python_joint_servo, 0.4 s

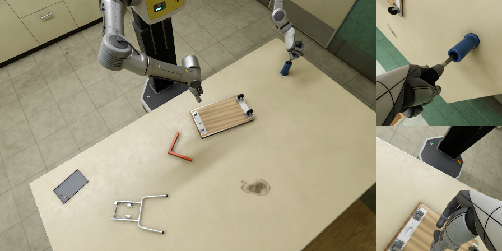R joints 87 47 -106 98 -88 47 82, 569 -116 893, 63 -4 -77, -73 30 -61, 0, tips 18 39 122, 19 62 124, 7 47 80, -11 43 71. L joints 60 84 -105 100 -22 -34 29, 665 532 943, 67 68 -28, -52 71 47, 0, tips 25 -83 120, 26 -82 98, 6 -49 84, -11 -37 74. Torso joints 770. Base. Camera 1123 -508 1894, -41 23 -88, 57 82 -5
right.servo_j([1.517, 0.814, -1.848, 1.709, -1.543, 0.826, 1.429])
right.gripper.move(0.000)
right.move_thumb(0.018, 0.039, 0.122)
right.move_index(0.019, 0.062, 0.124)
right.move_middle(0.007, 0.047, 0.080)
right.move_ring(-0.011, 0.043, 0.071)
left.servo_j([1.047, 1.459, -1.825, 1.746, -0.392, -0.595, 0.507])
left.gripper.move(0.000)
left.move_thumb(0.025, -0.083, 0.120)
left.move_index(0.026, -0.082, 0.098)
left.move_middle(0.006, -0.049, 0.084)
left.move_ring(-0.011, -0.037, 0.074)
torso.move(0.770)
base.move(0.000, 0.000, 0.000)

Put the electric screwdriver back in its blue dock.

right.move_thumb(0.018, 0.040, 0.122)
right.move_index(0.019, 0.061, 0.124)
left.servo_j([1.022, 1.442, -1.813, 1.724, -0.413, -0.593, 0.526])
left.move_thumb(0.029, -0.095, 0.110)
left.move_index(0.025, -0.077, 0.096)
left.move_middle(0.006, -0.050, 0.080)
left.move_ring(-0.013, -0.039, 0.069)
